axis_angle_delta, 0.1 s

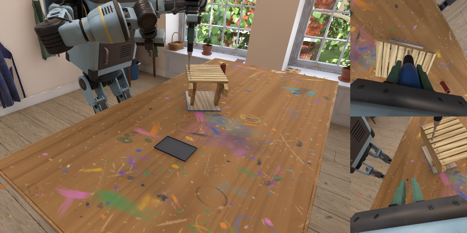R 446 -130 317, -31 54 -78, 87 50 0, 15. L 458 141 333, 0 -1 -100, -59 81 -1, 36. Base. Camera 1076 -859 563, -50 71 -50, 81 58 2

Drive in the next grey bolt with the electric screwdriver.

right position: 0.0 0.0 0.0
left position: -0.1 0.0 -0.6; rotation: -0.53 0.83 -0.19 0.6; gripper: 0.0
base: 0.0 0.0 0.0
